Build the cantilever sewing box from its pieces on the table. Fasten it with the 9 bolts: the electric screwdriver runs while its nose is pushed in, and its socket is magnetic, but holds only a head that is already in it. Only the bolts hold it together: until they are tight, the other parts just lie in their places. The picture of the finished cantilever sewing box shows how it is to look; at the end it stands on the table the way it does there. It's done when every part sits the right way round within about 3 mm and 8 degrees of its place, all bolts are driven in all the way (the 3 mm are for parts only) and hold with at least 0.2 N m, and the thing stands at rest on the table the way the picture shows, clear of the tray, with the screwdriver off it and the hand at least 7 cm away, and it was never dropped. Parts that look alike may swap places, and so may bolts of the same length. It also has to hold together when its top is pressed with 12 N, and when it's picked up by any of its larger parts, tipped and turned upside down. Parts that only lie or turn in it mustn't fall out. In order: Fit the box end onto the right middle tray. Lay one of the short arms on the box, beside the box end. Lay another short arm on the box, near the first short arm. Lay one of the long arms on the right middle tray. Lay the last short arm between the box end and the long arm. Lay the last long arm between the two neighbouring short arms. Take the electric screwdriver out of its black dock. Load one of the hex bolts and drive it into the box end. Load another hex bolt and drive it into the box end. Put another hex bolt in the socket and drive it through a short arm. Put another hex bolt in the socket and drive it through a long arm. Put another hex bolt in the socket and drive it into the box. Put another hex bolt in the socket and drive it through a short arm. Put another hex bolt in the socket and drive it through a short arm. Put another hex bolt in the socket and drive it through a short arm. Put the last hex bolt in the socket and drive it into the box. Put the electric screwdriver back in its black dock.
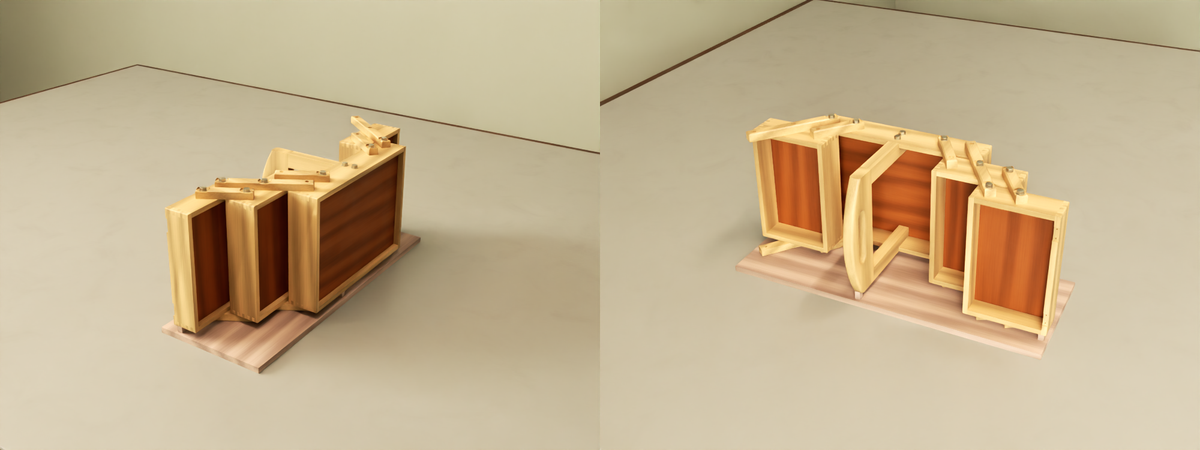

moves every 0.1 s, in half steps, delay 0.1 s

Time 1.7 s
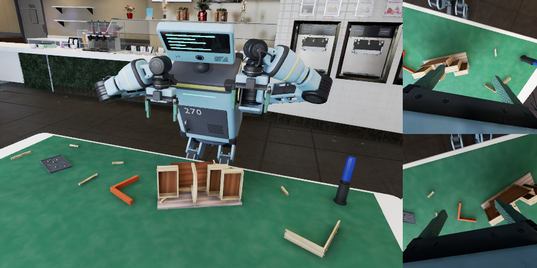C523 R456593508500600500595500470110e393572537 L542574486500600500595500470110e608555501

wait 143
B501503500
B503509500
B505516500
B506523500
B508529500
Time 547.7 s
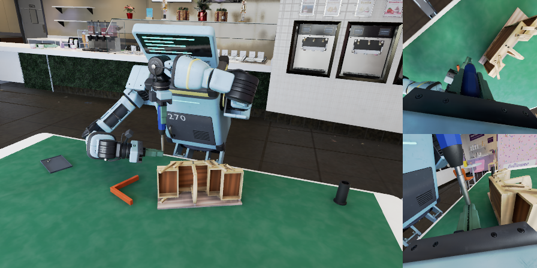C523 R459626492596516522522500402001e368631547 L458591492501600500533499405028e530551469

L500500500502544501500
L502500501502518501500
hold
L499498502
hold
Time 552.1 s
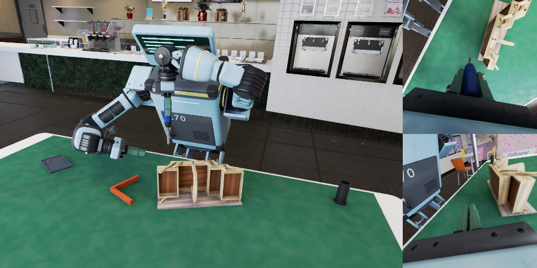C523 R434629496592534520521500402000e356622556 L469582487500600500513500401028e542547470

R403522527494498530500 L589498457
R399522530494498533500 L589498460498500499500e592510508
R399520530494500533500 L589500460e594500519
R399518530494500530500 L589498460
R403518530494500530500 L587498458e582518523
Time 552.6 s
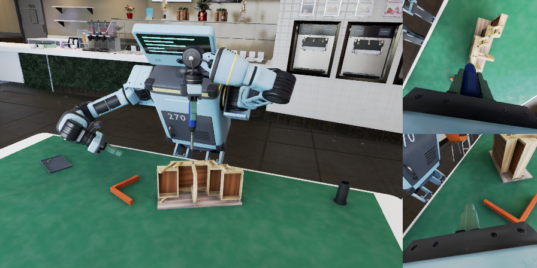C523 R407634504578560517521501402000e345609569 L494582476500600500513500401028e567550473

R402518529494500530500 L586500457
R399518530494498530500 L586498457
R397518528494500533500 L586498457e568522528
R400518528494500533500 L583500461
R397516528494500530500 L580500463
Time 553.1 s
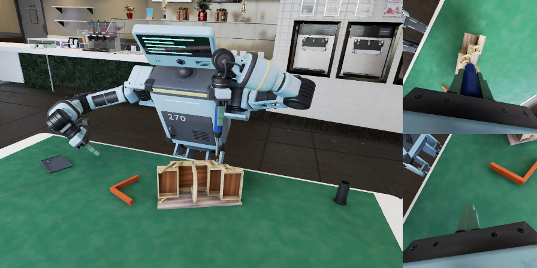C523 R377640512556582512521501402000e341599581 L519582464500600500513500401028e587557480

R397516528494500530500 L568502469
R398516527495500531500 L544506479
R400516528495500531500 L521506490
R397516528493500531500 L508502496
R397514528493500531500
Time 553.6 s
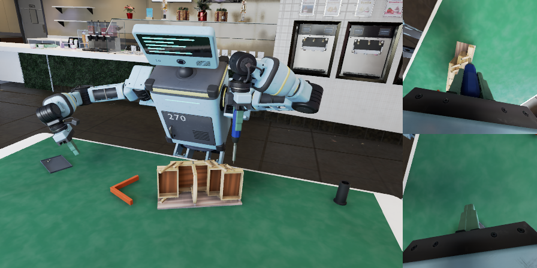C523 R349644520530595507520501402000e339591592 L528583460500600500513500401028e594561484

R397514528494500530500
R396514527494500530500
R397514528494500530500
R406518527494502530500
R432530521495502521500
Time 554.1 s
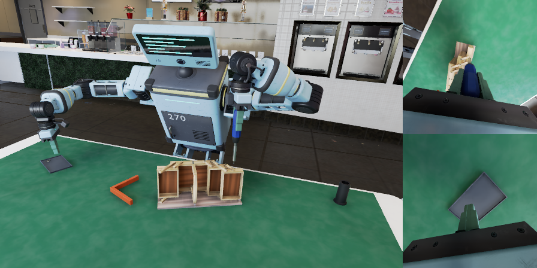C523 R324648526506600502520501402000e340584600 L528583460500600500513500401028e593561484

R456538514498500513500
R479538505
R494532501498500503500
R500522500499500502500
R502510501
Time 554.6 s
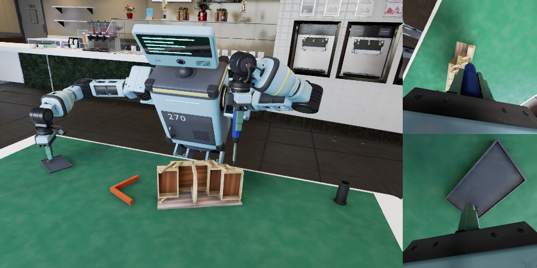C523 R318656528500600500520500402000e340585601 L528583460500600500513500401028e593561484

R503506500
hold
R506506499
R510506500
R513506502
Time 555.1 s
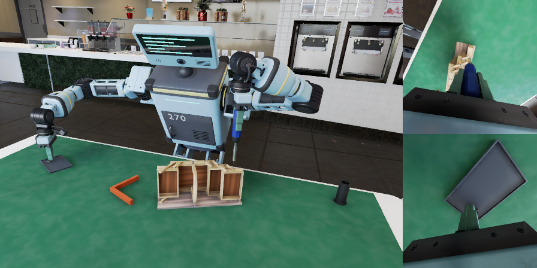C523 R319657528500600500520500402000e340585601 L528583460500600500513500401028e593561484

R516506501
R517506500
R517504500
R517500500
R518500503
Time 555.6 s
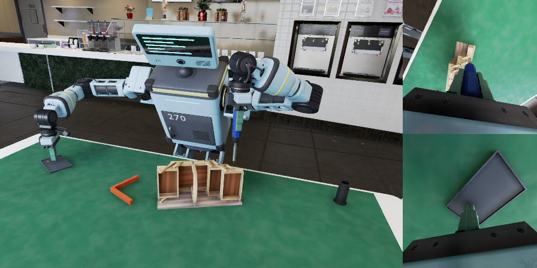C523 R323657528500600500520500402000e340584602 L528583460500600500513500401028e593561484

R516500501
R513498499
R507498500
R500494500500500500514
R488484499500500500507
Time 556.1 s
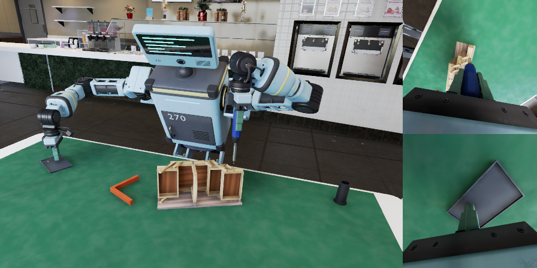C523 R326657528500600501520501402000e340583602 L528583460500600500513500401028e593561484

R480474498500500500509
R478474497
R480480498
R488490499
R496496499
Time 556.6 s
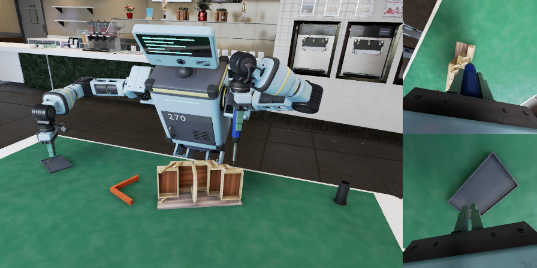C523 R321651528500600501520500402008e340583602 L528583460500600500513500401028e593561484

hold
hold
hold
hold
hold
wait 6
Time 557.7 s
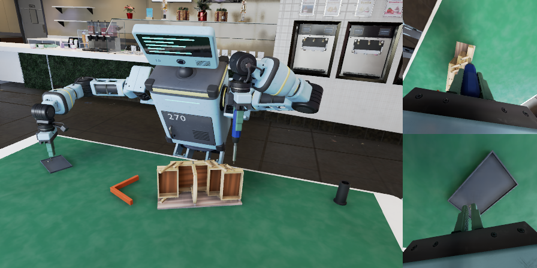C523 R321651528500600501520501402008e340583602 L528583460500600500513500401028e593561484

hold
hold
hold
hold
hold
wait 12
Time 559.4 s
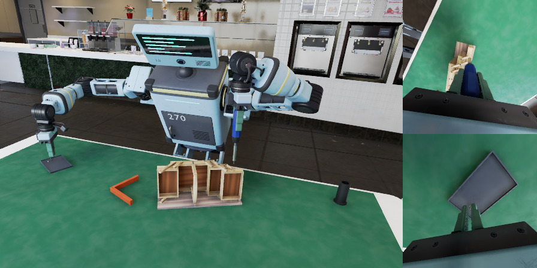C523 R321651528500600501520501402008e340583602 L528583460500600500513500401028e593561484

hold
hold
hold
hold
hold
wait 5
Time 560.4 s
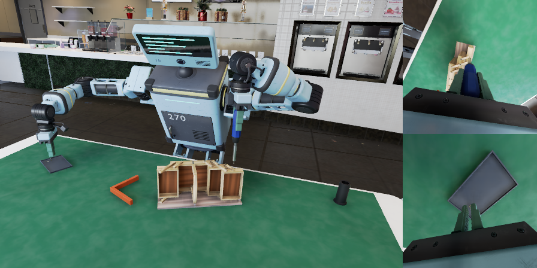C523 R321651528500600501520501402008e340583602 L528583460500600500513500401028e593561484

hold
hold
hold
hold
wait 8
R498500499500502500492
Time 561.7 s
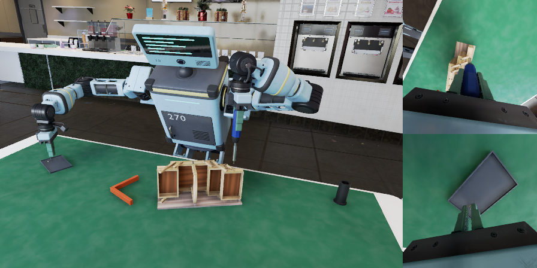C523 R321651528500600501520501402008e340583602 L528583460500600500513500401028e593561484

R491504492500506500500
R483508483500510500500
R481516482500510500500
R485524487500510500500
R492524494
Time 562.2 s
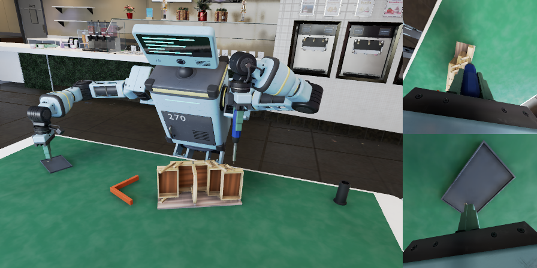C523 R317654524500600501512501401000e340588597 L528583460500600500513500401028e593561484

R498518499e499500494
R502510501
R503506500
R507506500
R512506501
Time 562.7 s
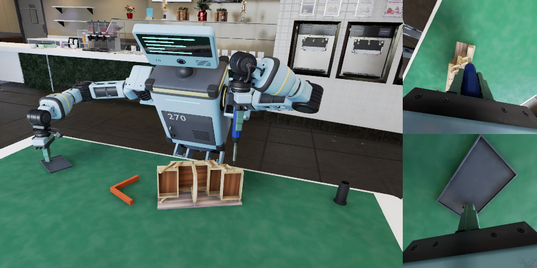C523 R318657524500600500511500401000e340588597 L528583460500600500513500401028e593561484

R513506502
R515504503
R515504503
R510502502501500498514
R499492502501500498507
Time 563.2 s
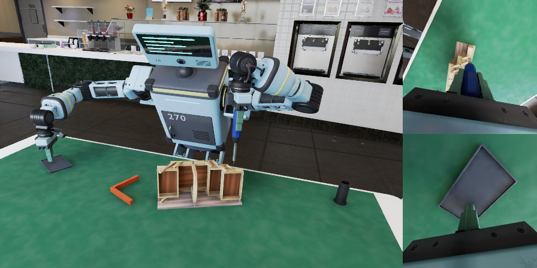C523 R321656524500600501511501401007e340587598 L528583460500600500513500401028e594561484

R488480499498500499509
R482472497
R482476497500500500500
R490486498
hold
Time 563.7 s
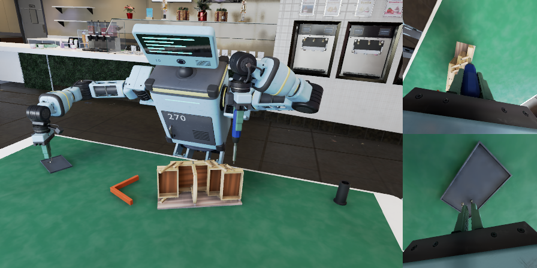C523 R318651524500600500511500401008e340587597 L528583460500600500513500401028e594561484

hold
hold
hold
hold
hold
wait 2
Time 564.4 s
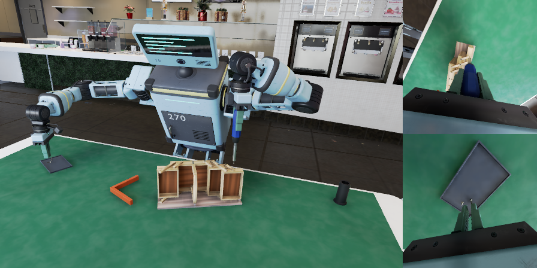C523 R318651524500600500511500401008e340587597 L528583460500600500513500401028e593561484

hold
hold
hold
hold
hold
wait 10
